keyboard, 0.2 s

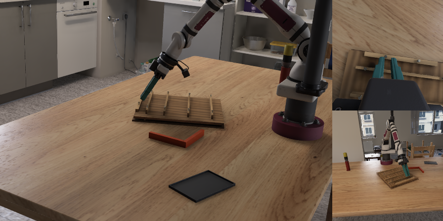R -48 504 1615, -49 87 1, 0 -1 100, 13. Camera 567, 2 32 95, 100 -6 0

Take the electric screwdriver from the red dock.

> d9 r15 w21 e3 z8
